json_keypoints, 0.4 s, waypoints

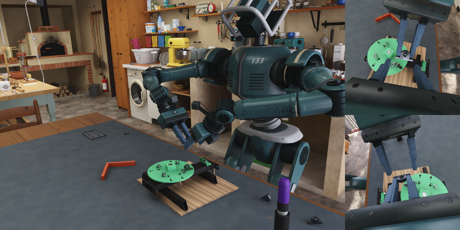R 438 -15 202, -2 71 -71, 100 1 -1, 21. L 439 27 196, 0 -70 -71, -100 1 0, 58. Base. Camera 1096 737 584, -60 -75 -28, -77 63 -5
{"right": {"points": [440.1, -99.7, 286.6, 417.8, -14.9, 202.1, 458.8, -14.5, 201.6]}, "left": {"points": [439.5, 111.0, 281.4, 400.2, 26.9, 195.9, 478.2, 26.4, 196.1]}, "base": [0.0, 0.0, 0.000]}

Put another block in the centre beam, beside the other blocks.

{"right": {"points": [447.3, -109.7, 298.8, 434.6, -41.1, 200.7, 454.0, -37.0, 203.1]}, "left": {"points": [421.2, 151.9, 301.3, 397.6, 67.6, 215.9, 444.3, 67.3, 216.1]}, "base": [0.0, -0.2, 0.000]}
